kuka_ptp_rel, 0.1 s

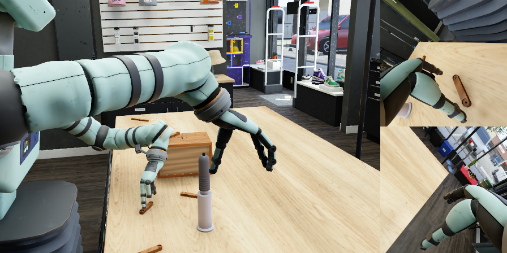R joints 102 93 -80 109 -118 74 -156, 544 -330 296, 0 0 -100, 100 0 0, 81, tips 13 -10 103, 18 89 104, 3 89 105. L joints 40 39 -33 107 115 -104 -26, 395 104 37, 0 -1 -100, 38 92 -1, 59, tips 13 10 104, 13 -87 105, 5 -37 62. Torso joints 203. Base. Camera 357 -921 543, 16 95 -27, 98 -17 -3

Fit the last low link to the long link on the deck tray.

L: PTP_REL {A1 0.90, A2 -0.03, A3 -0.79, A4 -0.89, A5 1.73, A6 -1.30, A7 -1.79}
L: GRIP(59.0)
